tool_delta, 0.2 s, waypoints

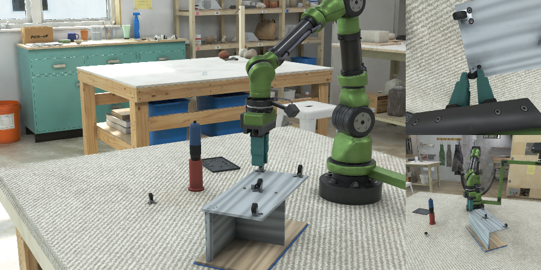R 133 388 1368, 0 100 0, -45 0 -89, 19. Camera 540, 0 23 97, 100 2 0

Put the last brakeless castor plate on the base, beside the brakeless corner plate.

R501499502500500500494
